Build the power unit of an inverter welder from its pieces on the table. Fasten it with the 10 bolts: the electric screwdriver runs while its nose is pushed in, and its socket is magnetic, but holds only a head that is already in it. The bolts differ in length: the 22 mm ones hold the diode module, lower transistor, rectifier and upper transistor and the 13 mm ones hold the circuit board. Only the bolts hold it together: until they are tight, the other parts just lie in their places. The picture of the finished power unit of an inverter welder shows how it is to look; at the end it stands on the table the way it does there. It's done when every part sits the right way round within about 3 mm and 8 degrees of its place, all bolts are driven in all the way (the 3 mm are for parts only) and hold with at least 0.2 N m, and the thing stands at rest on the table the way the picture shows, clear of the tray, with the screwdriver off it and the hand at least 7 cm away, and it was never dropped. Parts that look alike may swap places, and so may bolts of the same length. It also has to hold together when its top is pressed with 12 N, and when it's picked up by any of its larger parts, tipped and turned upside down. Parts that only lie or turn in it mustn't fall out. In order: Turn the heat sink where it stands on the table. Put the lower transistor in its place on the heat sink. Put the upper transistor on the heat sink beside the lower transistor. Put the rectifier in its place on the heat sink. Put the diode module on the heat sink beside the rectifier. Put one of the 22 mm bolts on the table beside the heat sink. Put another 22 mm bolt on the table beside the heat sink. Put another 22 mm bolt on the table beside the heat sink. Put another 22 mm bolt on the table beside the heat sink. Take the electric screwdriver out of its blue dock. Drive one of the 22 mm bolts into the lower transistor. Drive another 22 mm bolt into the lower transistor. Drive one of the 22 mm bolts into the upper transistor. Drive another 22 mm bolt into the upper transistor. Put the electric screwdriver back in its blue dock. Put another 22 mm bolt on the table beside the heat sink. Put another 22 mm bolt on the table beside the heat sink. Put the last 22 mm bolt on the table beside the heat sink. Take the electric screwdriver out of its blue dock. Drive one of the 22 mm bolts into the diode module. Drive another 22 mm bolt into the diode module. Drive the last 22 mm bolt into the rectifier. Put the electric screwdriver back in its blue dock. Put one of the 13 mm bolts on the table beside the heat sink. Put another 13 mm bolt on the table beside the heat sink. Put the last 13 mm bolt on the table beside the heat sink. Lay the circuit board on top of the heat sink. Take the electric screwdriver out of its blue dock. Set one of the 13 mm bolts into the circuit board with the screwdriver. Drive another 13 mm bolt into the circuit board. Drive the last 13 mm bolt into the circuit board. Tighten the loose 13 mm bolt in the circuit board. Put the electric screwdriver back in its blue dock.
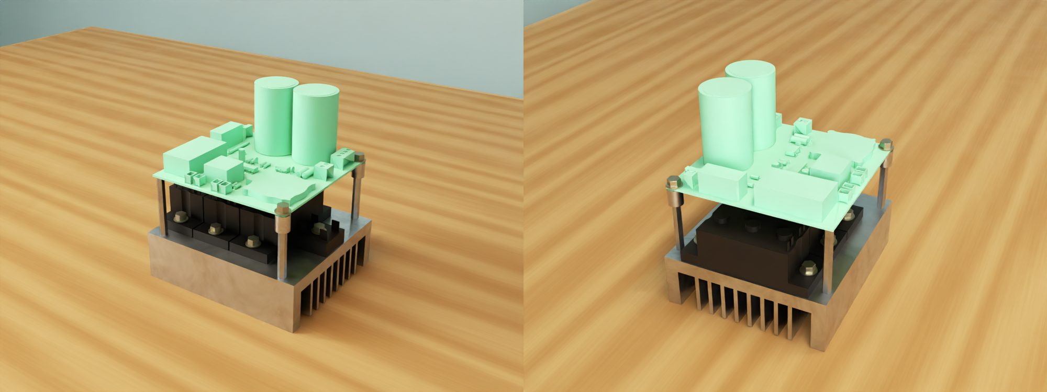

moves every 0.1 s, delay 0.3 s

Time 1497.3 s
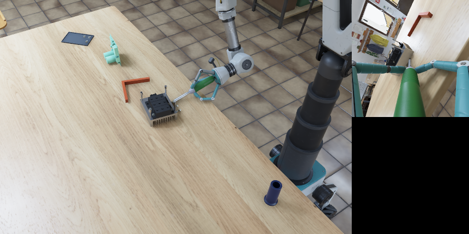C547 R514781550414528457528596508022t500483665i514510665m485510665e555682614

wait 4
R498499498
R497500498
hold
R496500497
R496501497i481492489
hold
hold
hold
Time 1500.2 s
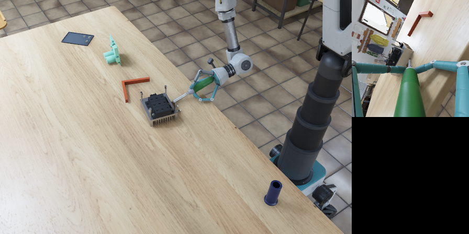C547 R513782549414528457528596508022t500483665i514509665m485510665e555682614

R502494501
R507493503e499496501
R514492505501501499500m524487483
R522490506501502499500
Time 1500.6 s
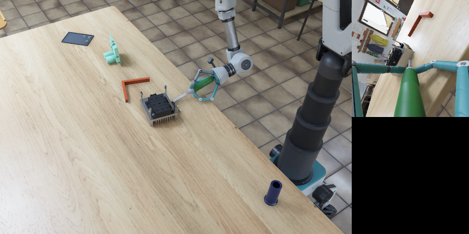C547 R513781550414528457528596508022t500483665i514510665m485510665e555681614

R525490506502504498500
R526491505502506497500
R520494503502506497500
hold
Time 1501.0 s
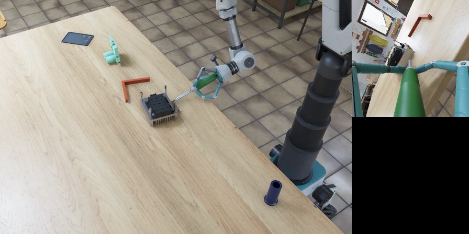C547 R517779551414529458529595508022t500483665i514510665m485510665e555680615

R505497500
hold
hold
hold
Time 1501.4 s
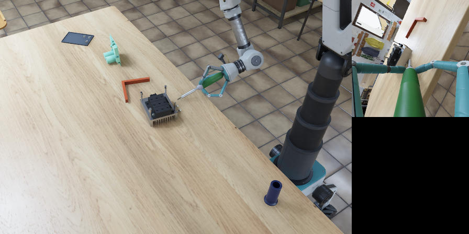C547 R523778553413532464532594508022t500483665i514510665m485510665e556681616

hold
hold
hold
hold
hold
hold
hold
hold
hold
hold
hold
hold
hold
hold
hold
hold
hold
hold
hold
Rm524486483
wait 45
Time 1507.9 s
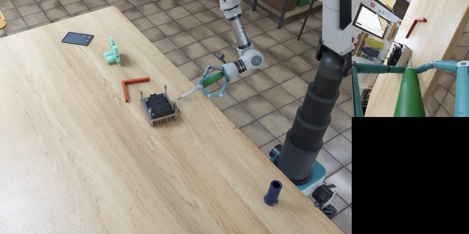C547 R523777553413532464532595508022t500483665i514510665m485510666e556681616

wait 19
Rm524486482
hold
Ri481493489
hold
Rm523486483
Ri481492489
hold
Rm524487483
hold
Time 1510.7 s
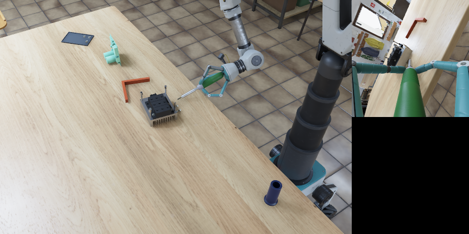C547 R523777553413532464532595508022t500483665i514510665m485510665e556681616

hold
hold
hold
hold
hold
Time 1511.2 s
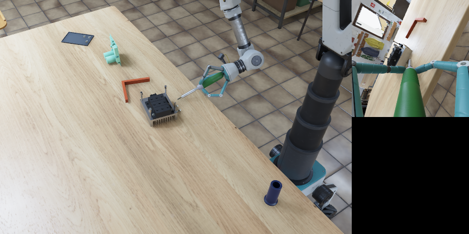C547 R523777553413532464532595508022t500483665i514510665m485510666e556681616

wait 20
R501494500500500498500
R501489499501500495500
R498480498501501490500
R495472496501502485500
R489461495502504479500
R484453493502506473500
R481449491502507470500
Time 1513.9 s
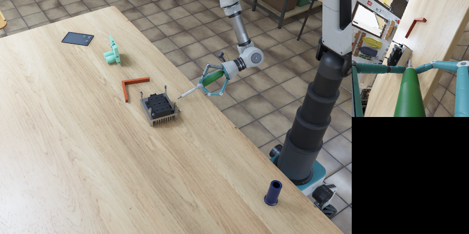C547 R523775553414537464536593508022t500483665i514510665m485510666e556677619

R479448489501508468500m524486482
R479451488501509470500
R479455487502509472500
R480460487502509475500
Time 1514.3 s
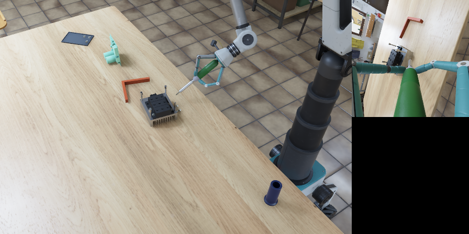C547 R518764552425560471561579507022t500483665i514510665m485510665e558655630

R476465486503509476500m525486482
R472470484504509476500
R465475480505509477500
R459481476505508478500m524487482
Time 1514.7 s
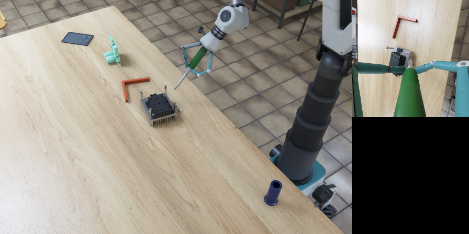C547 R511752549446582480584555500022t500483665i514510665m485510665e563642636

R452486472505508480500i481491488e456511458
R447490469505507482500
R445492467505507484500m525487481
R447493467505507485500
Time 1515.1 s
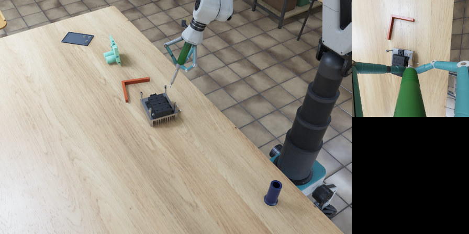C547 R501745545468594488595532493022t500483665i514510665m485509665e556643631

R454494471505506487500m525487482
R462494476505505489500
R473494483503504493500i481490488m524488482
R483495489502503496500
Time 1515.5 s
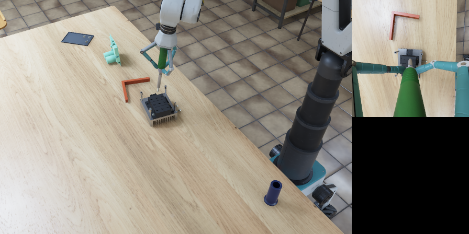C547 R483744535487599495598512486022t500483665i514510665m485509665e540647613

R491496494501502498500
Rm525488482
R500498499500500501500
hold
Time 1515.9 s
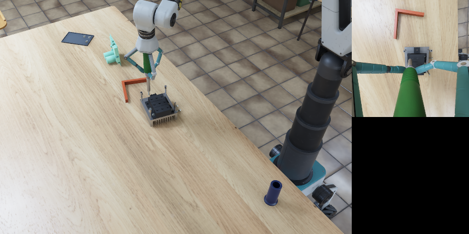C547 R473743529498600499598502482022t500483665i514510665m486509665e531648598

R502498500m524488482
hold
hold
hold
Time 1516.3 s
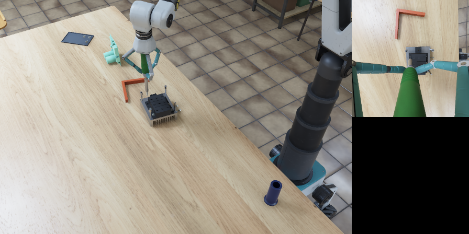C547 R472743528498600500598502481022t500483665i514510665m486509665e531649596

Ri481490488
hold
hold
Rm525488482
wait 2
Rm524488483
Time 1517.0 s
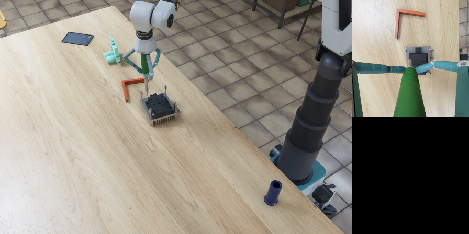C547 R472743528498600500598502481022t500483665i514510665m486509665e531649596

hold
Ri481490488
Rm524488482
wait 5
Ri481489488
hold
hold
hold
